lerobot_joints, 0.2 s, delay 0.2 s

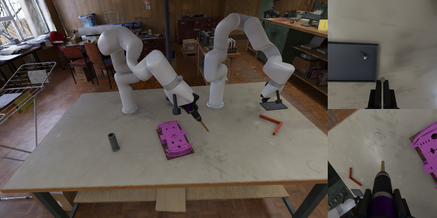R joints 16 19 21 91 24 60 45, 517 88 291, -9 50 -86, -36 -82 -44, 31. L joints -43 -2 -25 148 -22 48 -43, 138 646 70, -31 -8 -95, 15 -99 4, 2. Camera 1165 10 724, -83 -6 -55, -2 100 -8
{"right_j1.pos": 16.0, "right_j2.pos": 18.8, "right_j3.pos": 20.9, "right_j4.pos": 91.2, "right_j5.pos": 24.4, "right_j6.pos": 60.0, "right_j7.pos": 44.7, "right_grip.pos": 35, "left_j1.pos": -42.9, "left_j2.pos": -2.3, "left_j3.pos": -25.2, "left_j4.pos": 147.7, "left_j5.pos": -21.5, "left_j6.pos": 48.1, "left_j7.pos": -43.4, "left_grip.pos": 2}

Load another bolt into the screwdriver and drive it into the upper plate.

{"right_j1.pos": 16.0, "right_j2.pos": 18.7, "right_j3.pos": 21.0, "right_j4.pos": 91.3, "right_j5.pos": 24.6, "right_j6.pos": 60.0, "right_j7.pos": 44.6, "right_grip.pos": 0, "left_j1.pos": -35.7, "left_j2.pos": -11.0, "left_j3.pos": -20.3, "left_j4.pos": 154.5, "left_j5.pos": -13.6, "left_j6.pos": 48.7, "left_j7.pos": -52.2, "left_grip.pos": 0}
